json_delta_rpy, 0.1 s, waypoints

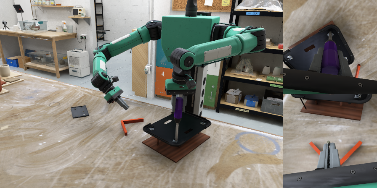R 616 -126 112, -12 75 -65, 99 16 0, 2. L 741 215 243, -4 -2 -100, 56 -83 -1, 29. Base. Camera 1539 509 650, -80 -47 -38, -51 86 1

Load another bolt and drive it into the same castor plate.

{"right": {"position": {"x": -0.9, "y": 25.2, "z": 5.4}, "rotation": {"roll": 5.1, "pitch": 0.2, "yaw": -3.7}, "grip": 0.03}, "left": {"position": {"x": -0.6, "y": -0.9, "z": 1.5}, "rotation": {"roll": -0.1, "pitch": -0.3, "yaw": -0.6}, "grip": 0.00}, "base": {"forward": 0.0, "left": 0.1, "turn_left": 0.0}}
